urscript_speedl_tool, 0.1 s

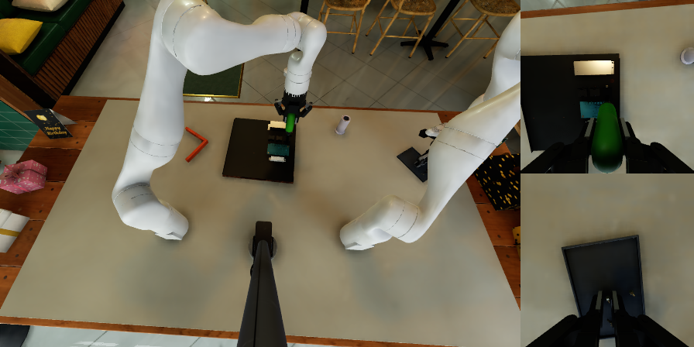R 684 777 442, 0 100 0, 93 0 37, 11. L 117 622 548, 2 100 1, 99 -2 -14, 32. Camera 805, 0 89 45, 100 0 0

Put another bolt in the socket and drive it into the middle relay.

speedl(in_tool([-0.037, -0.002, -0.004, 0.00, 0.00, 0.00]), a=5) # right
rq_move(224) # right
speedl(in_tool([0.000, 0.000, 0.000, 0.00, 0.00, 0.00]), a=5) # left
rq_move(190) # left
